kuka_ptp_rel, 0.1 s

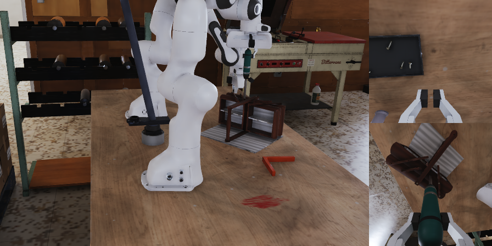R joints 25 2 24 110 -1 68 -26, 441 61 369, 0 -1 -100, -97 26 0, 31. L joints -51 27 32 130 -22 33 -184, 559 501 79, -5 -6 -100, -4 -100 6, 8. Camera -231 -1581 674, 22 91 -34, 98 -22 3

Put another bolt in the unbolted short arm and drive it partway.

R: GRIP(0.3)
L: PTP_REL {A1 -0.18, A2 1.49, A3 -1.07, A4 -0.87, A5 -2.36, A6 -1.29, A7 -2.30}
L: GRIP(9.1)
